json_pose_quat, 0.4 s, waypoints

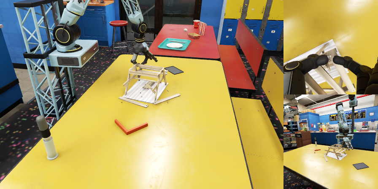R 507 166 123, 2 2 -100, 69 72 3, 10, tips 0 -18 158, 30 125 157, 0 15 160, -30 125 157. Base. Camera 729 -1325 729, -13 86 -49, 99 14 -1
{"arm": {"position": [0.507, 0.166, 0.123], "rotation": [0.006, 0.373, 0.928, 0.016], "gripper": 0.010, "thumb": [0.000, -0.018, 0.158], "index": [0.030, 0.125, 0.157], "middle": [0.000, 0.015, 0.160], "ring": [-0.030, 0.125, 0.157]}, "base": [0.000, 0.000, 0.000]}

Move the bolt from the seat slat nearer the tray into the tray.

{"arm": {"position": [0.506, 0.167, 0.113], "rotation": [0.007, 0.373, 0.927, 0.016], "middle": [0.000, 0.016, 0.160]}}
